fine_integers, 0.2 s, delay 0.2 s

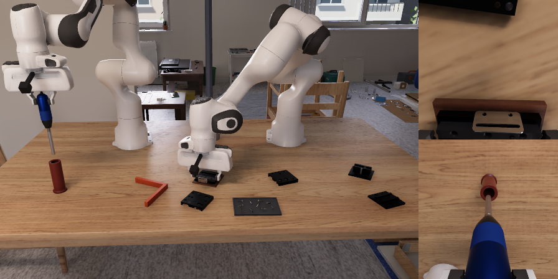R 465 -546 329, 0 0 -100, 0 -100 0, 35. L 436 -30 32, 2 4 -100, -39 -92 -4, 80. Camera 1541 -50 631, -92 3 -38, 3 100 0
46520,-54571,32863,-31386,7,15,3477,43620,-2986,3234,-30380,6148,-162,8000

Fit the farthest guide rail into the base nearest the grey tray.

46511,-54588,32964,-31387,3,9,0,43585,-3039,3495,-29816,6051,-421,8000
